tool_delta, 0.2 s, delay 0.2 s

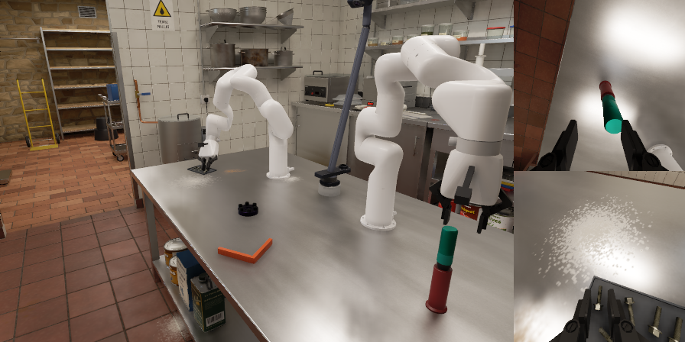R -294 548 1788, -16 72 -67, -93 12 36, 22. L 443 330 660, 0 100 0, -78 0 63, 56. Camera 584, -1 31 95, 100 2 0

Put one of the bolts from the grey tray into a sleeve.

R500499501500500500478 L500500500
